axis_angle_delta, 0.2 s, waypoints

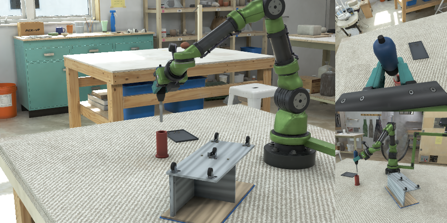R 347 -255 246, -7 -84 -54, -100 9 0, 32. Camera 1087 1149 540, -46 -85 -23, -88 48 -2

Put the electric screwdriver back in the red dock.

position: -0.5 -0.9 -1.4; rotation: -0.08 0.13 -0.99 3.0; gripper: 0.0
